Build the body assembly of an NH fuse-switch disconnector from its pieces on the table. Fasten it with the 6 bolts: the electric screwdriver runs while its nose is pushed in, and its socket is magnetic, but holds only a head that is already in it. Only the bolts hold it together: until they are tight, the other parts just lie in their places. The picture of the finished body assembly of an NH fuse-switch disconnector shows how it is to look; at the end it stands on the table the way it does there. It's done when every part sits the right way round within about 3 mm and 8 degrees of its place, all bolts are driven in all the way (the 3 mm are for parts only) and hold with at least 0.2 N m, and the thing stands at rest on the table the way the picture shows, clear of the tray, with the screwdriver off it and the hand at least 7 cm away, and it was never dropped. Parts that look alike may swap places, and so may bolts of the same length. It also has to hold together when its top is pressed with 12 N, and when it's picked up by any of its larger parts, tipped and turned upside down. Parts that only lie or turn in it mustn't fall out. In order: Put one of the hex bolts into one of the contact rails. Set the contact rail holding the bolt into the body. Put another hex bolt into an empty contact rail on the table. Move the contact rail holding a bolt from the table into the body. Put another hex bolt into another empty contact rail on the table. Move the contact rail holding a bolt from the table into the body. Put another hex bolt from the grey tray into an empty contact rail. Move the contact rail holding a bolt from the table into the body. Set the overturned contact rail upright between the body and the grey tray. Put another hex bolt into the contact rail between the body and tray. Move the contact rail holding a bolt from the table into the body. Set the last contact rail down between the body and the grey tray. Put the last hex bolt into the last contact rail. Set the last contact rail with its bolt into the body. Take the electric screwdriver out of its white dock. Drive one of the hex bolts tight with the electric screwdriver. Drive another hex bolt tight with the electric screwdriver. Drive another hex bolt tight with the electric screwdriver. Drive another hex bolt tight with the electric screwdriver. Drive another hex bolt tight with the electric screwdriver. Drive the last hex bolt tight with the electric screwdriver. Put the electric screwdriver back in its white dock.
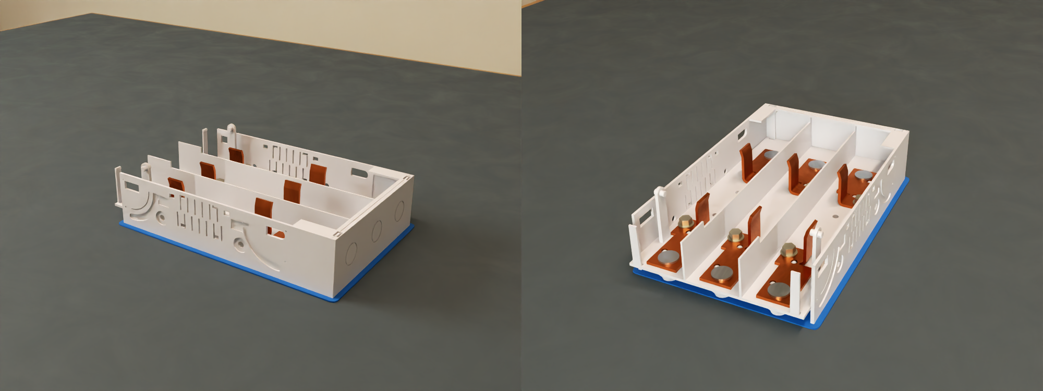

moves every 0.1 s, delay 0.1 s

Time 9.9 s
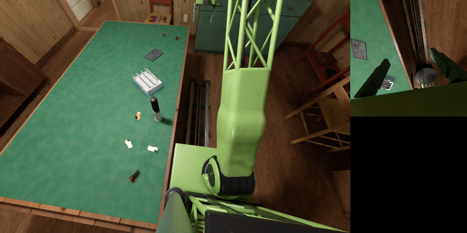C562 R544607490502600500599498487104e545508381 E508562

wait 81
E493493
E479478
E467466
E470470
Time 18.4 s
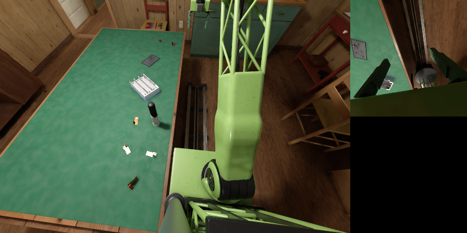C558 R526608492502600500600498494104e535509383 E504558

hold
hold
hold
hold
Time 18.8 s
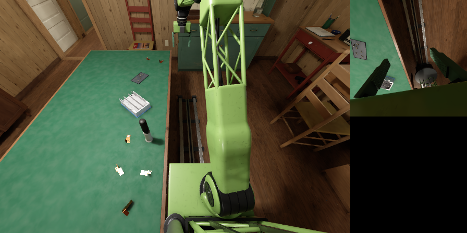C554 R510609492502600500600498501104e525510384 E500554

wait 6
R500496500
R500488500e500488500
R500480500e500478501
R500475500e500472501
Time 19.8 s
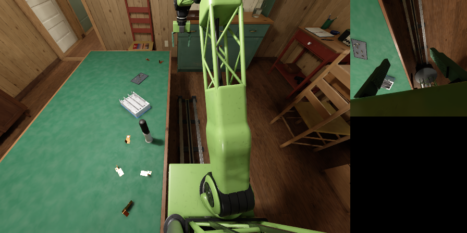C554 R510608492502600501600498501104e526509384 E500554

R500473500e500470501
R500471500e500468502
R500473500e500467503
R500478501e499469504
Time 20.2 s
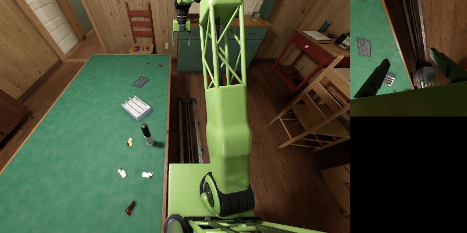C554 R510606492502600501600498501104e526508383 E500554

R500483501e499474504
R500491500e499481504
R500498500
hold
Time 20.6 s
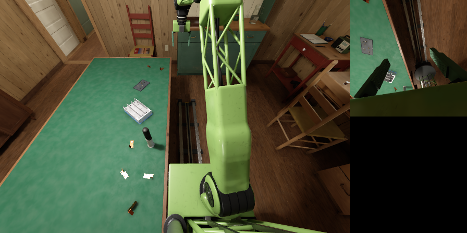C554 R510609492502600501600498501104e525510384 E500554

hold
hold
hold
hold
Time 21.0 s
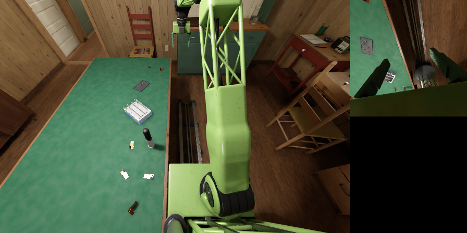C554 R510609492502600500600498501104e526510384 E500554

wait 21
R500500499500499500500
R498500494499495499500
R497500488498490499490
R495500478498483498500
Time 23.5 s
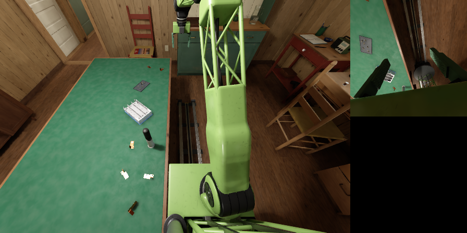C554 R509609490502600499600498506103e525509383 E500554

R494500471497477497460
R494499475497480497460
R497500485497487498460
R500501493498494499460
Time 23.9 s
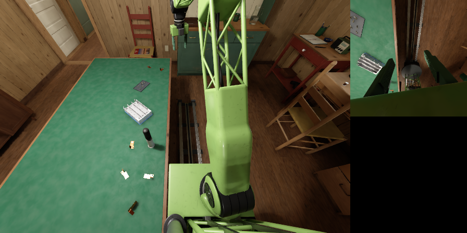C554 R507609480507600497594495535060e523504377 E500554

R500500498499498500469
hold
R500500500
hold
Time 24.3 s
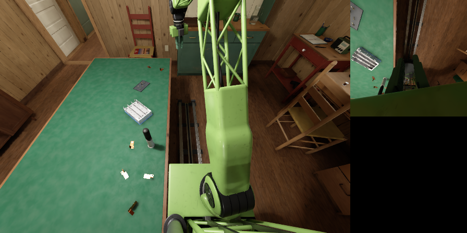C554 R507609479507600496592495538022e522504377 E500554

hold
hold
B503500503
B511500510
B522500519
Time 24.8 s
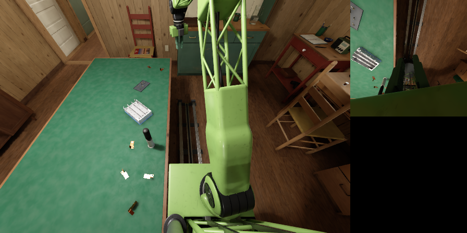C554 R507609479507600496592495538022e522504378 E500554

B533499528
B541498535
B548498541
B555496547
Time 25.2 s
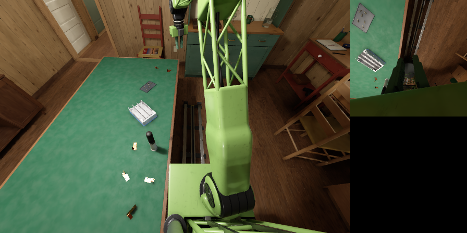C554 R507609479507600496592495538022e520504379 E500554

B559493551
B562490553
B562487554
B561485554
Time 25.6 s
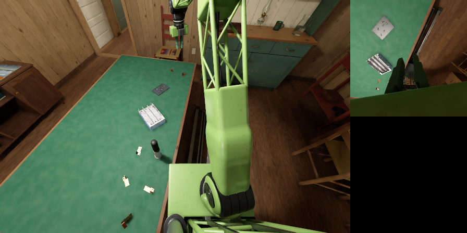C554 R507609479507600496592495538022e521504380 E500554

B557484551
B552483548
B546482542
B538483536
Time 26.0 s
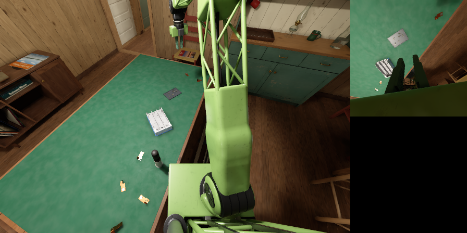C554 R507609479507600495592495538022e522504379 E500554

B530487529
B521490520
B511494511
hold
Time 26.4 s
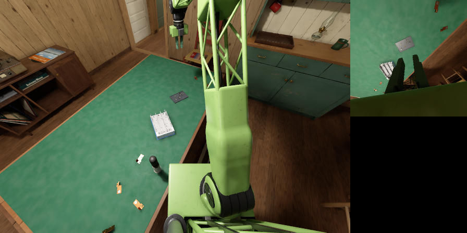C554 R507609479507600495592495538022e522504377 E500554

hold
hold
hold
hold
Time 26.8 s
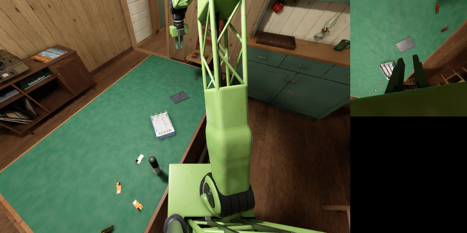C554 R507609479507600496592495538022e522504377 E500554

hold
hold
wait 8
R500500498500499500500
R498500493499497500500
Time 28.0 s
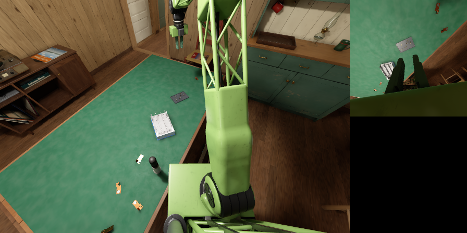C554 R507609479507600496592495539022e522504377 E500554

R497499486499493499500
R495500475498487499500
R493501465497482499500
R492504462496480499500
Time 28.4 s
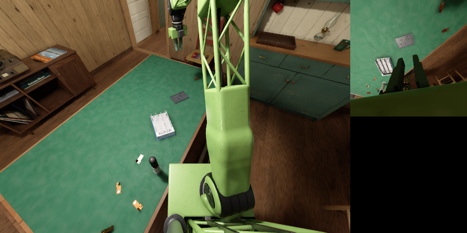C554 R505610469510599494583495555022e521499370 E500554

R492508465496481500500
R494519475497486500500
R496528485498492500500
R497536494498496500500
